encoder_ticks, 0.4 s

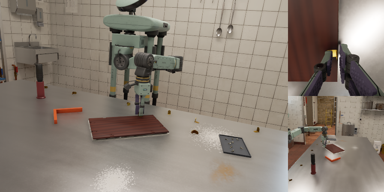R joints -86 95 82 102 84 97 34, 637 287 37, 0 0 -100, -78 -63 0, 13. Torso joints 546. Base. Camera 1539 604 403, -91 -31 -29, -34 94 8
1067,3126,2985,3213,3004,3146,2437,13,546,0,0,2048

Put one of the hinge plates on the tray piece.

1065,3140,2967,3204,2983,3162,2443,16,546,0,0,2048
